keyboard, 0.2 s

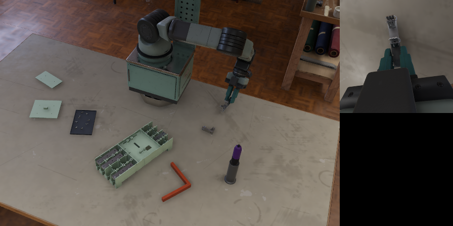R 337 1300 1367, -26 86 -43, -80 6 60, 18. Camera 1347, 3 72 70, 100 -4 0

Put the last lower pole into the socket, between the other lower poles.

> r15 s42 i3 e4 l10 x18
